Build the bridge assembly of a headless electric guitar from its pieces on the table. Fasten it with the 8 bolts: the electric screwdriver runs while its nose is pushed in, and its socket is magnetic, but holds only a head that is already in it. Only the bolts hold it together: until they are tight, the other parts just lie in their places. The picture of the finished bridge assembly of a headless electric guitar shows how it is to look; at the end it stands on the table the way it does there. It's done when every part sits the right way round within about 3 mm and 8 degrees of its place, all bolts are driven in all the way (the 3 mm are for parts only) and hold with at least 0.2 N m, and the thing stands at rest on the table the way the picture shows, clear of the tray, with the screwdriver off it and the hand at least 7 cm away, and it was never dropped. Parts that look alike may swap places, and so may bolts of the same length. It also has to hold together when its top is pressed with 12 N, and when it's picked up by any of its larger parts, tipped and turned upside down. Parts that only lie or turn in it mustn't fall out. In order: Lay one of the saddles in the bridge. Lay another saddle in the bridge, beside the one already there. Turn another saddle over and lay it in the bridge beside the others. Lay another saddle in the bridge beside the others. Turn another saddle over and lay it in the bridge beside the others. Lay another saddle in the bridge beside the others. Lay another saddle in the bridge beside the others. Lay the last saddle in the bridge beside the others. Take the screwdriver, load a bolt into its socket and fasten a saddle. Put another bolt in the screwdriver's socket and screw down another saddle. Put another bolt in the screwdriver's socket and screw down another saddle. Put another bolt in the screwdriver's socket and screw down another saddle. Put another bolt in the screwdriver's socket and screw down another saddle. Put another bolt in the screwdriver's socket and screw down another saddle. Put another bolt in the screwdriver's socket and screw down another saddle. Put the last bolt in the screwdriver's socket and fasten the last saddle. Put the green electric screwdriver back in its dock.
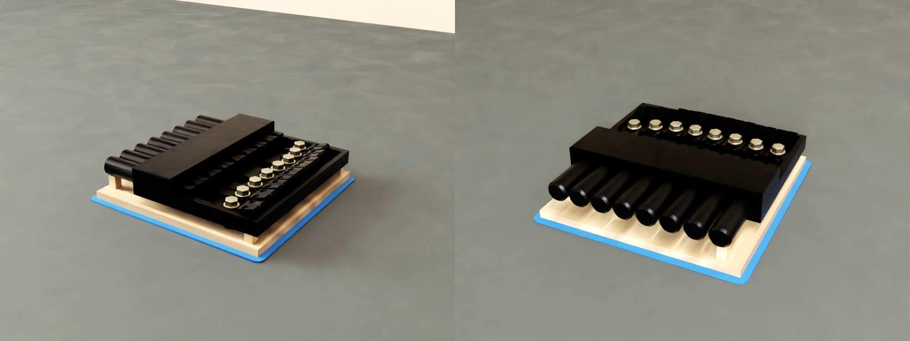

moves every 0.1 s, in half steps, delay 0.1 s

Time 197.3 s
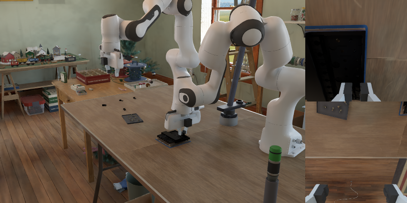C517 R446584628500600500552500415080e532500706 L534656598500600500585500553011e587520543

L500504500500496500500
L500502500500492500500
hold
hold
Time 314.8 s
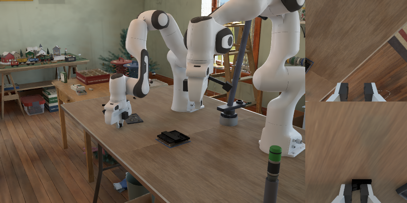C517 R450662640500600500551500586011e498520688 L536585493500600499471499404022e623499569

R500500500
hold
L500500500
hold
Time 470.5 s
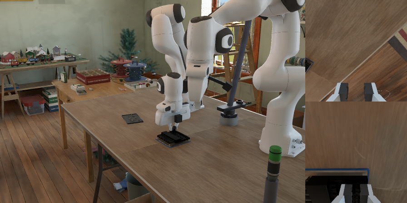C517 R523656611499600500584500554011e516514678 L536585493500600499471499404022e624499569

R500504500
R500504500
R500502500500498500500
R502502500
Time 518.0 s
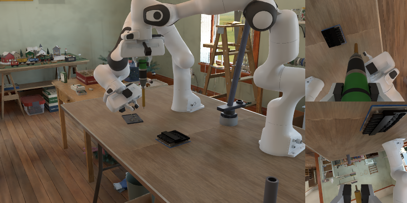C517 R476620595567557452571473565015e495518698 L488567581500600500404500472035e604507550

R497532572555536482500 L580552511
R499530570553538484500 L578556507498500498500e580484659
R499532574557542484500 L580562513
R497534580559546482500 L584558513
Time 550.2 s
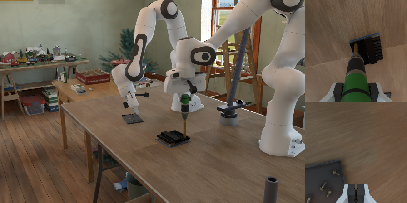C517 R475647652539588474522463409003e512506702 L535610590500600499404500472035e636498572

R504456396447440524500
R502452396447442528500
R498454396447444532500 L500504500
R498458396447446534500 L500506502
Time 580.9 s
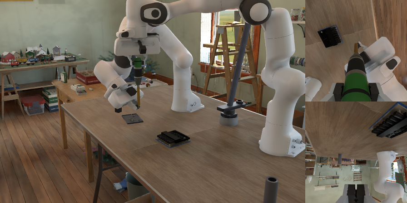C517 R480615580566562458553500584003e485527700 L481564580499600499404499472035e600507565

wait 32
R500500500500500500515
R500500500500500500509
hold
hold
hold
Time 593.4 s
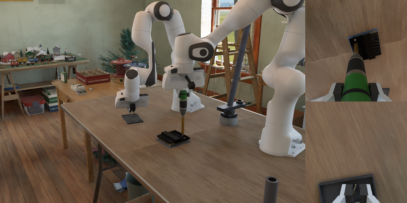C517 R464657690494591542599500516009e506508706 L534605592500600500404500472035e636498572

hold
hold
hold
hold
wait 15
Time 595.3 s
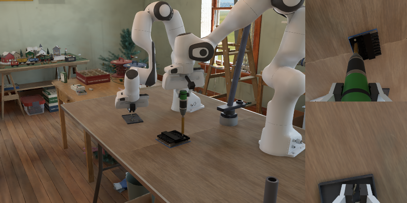C517 R464657690494591542599500516009e506508706 L534605592500600500404500472035e636498572

hold
hold
hold
hold
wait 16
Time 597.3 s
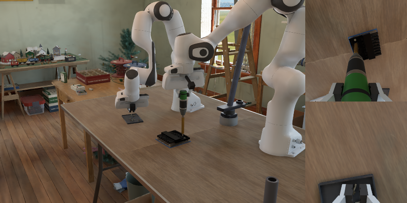C517 R464657690494591542599500516009e506508706 L534605592500600500404500472035e636498572

hold
hold
hold
hold
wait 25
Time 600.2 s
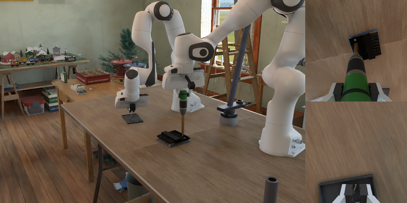C517 R464657690494591542599500516009e506508706 L534605592500600500404500472035e636498572

hold
hold
hold
hold
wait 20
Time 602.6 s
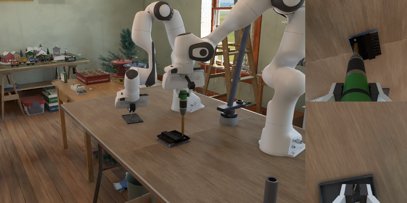C517 R464657690494591542599500516009e506508706 L534605592500600500404500472035e636498572

hold
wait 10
L500502498
R498502498 L500506498
R498506500 L500508498
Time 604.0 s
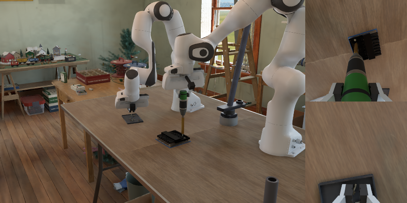C517 R464657690494591542599500516009e506508706 L534606592500600500404500472035e636498572

R500508500 L500506498
R500510500 L500506500
R498508500 L500504500
R500508502 L500504500
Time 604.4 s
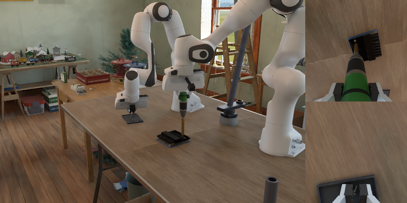C517 R464658690494591542599500516009e505509706 L534607592500600499404500472035e635498572

R500508500
R500510500
R498508500
hold
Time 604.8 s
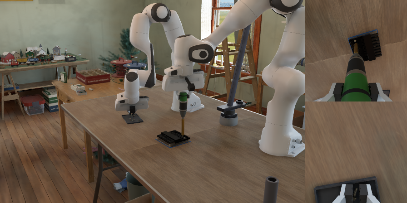C517 R464660690494591542599499516009e503510706 L533607592500600500404500472035e635498572

R500502500
hold
R500502500500500500491
hold
hold
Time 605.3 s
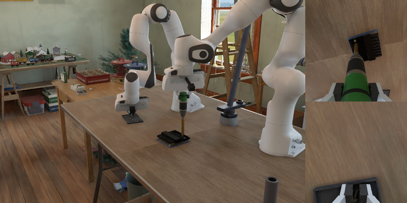C517 R464661690494591542599500516004e502511705 L533607592500600500404500472035e635498572

hold
hold
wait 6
Re509498484
hold
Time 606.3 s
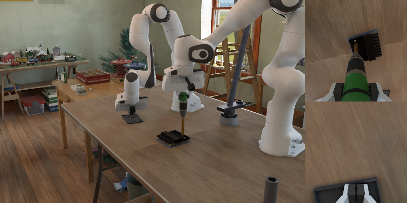C517 R464661690494591542599500516002e502511705 L533607592500600500404500472035e635498572

hold
hold
R500500500 L500504500
hold
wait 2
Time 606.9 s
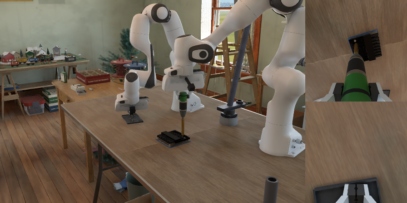C517 R464661690494591542599500516002e503511703 L533607592500600500404500472035e635498572

hold
hold
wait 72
L502502500
L502500500
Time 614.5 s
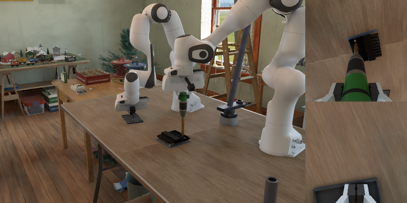C517 R464661690494591542599500516002e503511703 L533607592500600500404500472035e635498572

L500498502
L500496502
hold
L498498500
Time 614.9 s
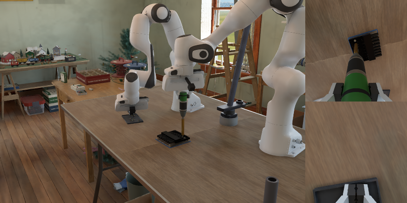C517 R464661690494591542599500516002e503511703 L534607592500600500404500472035e635498572

L498502500
L500502500
L500502500
L500502500
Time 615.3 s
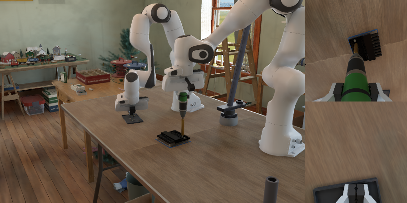C517 R464661690494591542599500516002e503511703 L533608592500600500404500472035e635498572

hold
L500498500
hold
hold
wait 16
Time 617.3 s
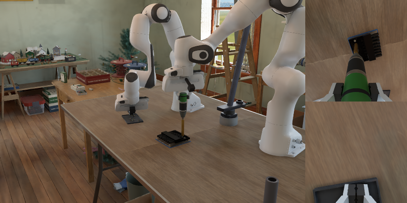C517 R464661690494591542599500516002e503511703 L533608592500600500404500472035e634498572

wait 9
L500500500
L500502500
L500504500
L500504500
hold
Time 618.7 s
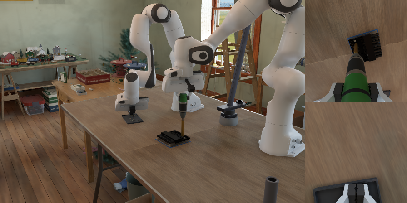C517 R464661690494591542599500516002e503511703 L533609592500600500404500472035e634498572

hold
hold
hold
hold
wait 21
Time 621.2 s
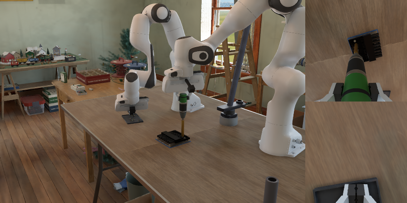C517 R464661690494591542599500516002e503511703 L533609592500600500404500472035e634498572

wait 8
R500498500 L500502500
R500496500
R500490498 L500504500
R502480494498498500500 L500510500
R503470484494498498500 L502512500
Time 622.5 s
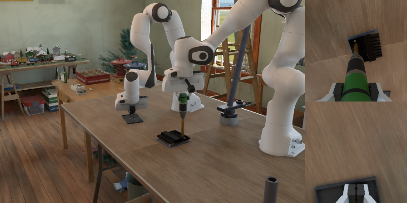C517 R464659690494591542599500516002e504510704 L533609592500600499404500472035e634498572

R505460468488498496500 L502510500
R508454450484498493500
R509452428476496489500 L500510500
R511456416473496487500
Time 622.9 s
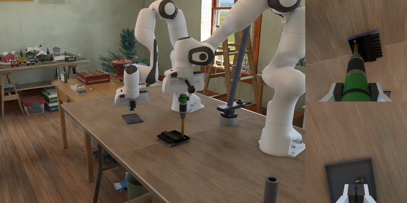C517 R465651682496594533598497518002e512505706 L533610592500600499404500472035e633498572

R512458408469496487500 L502510500
R512460406467494487500
R512460402465494487500 L502512500
R512460400464494489500
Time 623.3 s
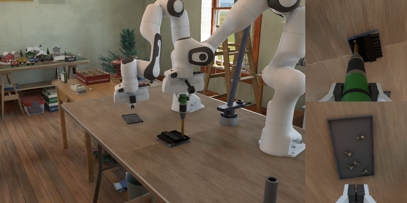C517 R468642663505599511597492524002e521502705 L533610592500600499404500472035e633498572

R510464396464494489500
R508468394465494487500 L502512500
R512470394465494487500 L502512498
R514468396462496488500
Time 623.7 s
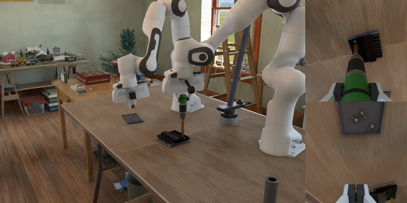C517 R470634641514598486595490530002e523502703 L533610592500600499404500472035e633498572

R514466398462496488500 L502512498
R514466400462494488500 L502512500
R514472400462494488500
R512480398462496488500 L502512500
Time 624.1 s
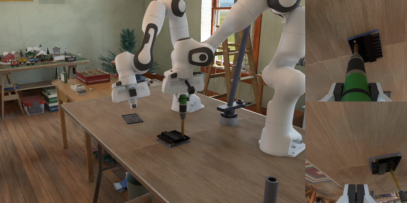C517 R473627619523590462593492537002e521503701 L533611592500600500404500472035e632498572

R512486394460496488500
R512488392460496490500e430534489 L502512498
R512488396464496491500
R510486404468498491500
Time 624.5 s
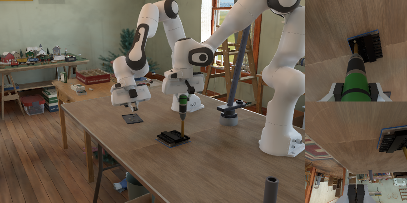C517 R476624597530574440591497542002e510508698 L533611592500600500404500472035e632498572

R509488422474498493500
R512492442482500495500
R511494464490500498500
R509496482
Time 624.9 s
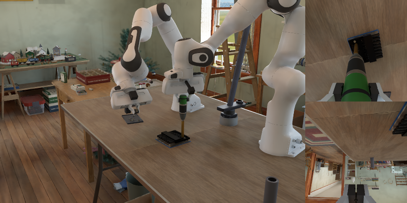C517 R478621582534563430590500543002e500515695 L533611592500600500404500472035e632498572

R502498494498500500500
hold
hold
hold
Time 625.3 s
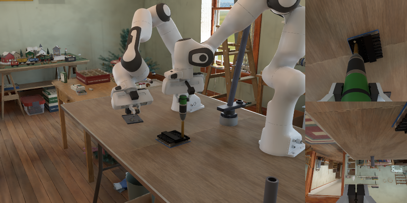C517 R479621581534562429590500543002e499516695 L533611592500600500404500472035e632498572

hold
hold
L502508500500500500500
hold
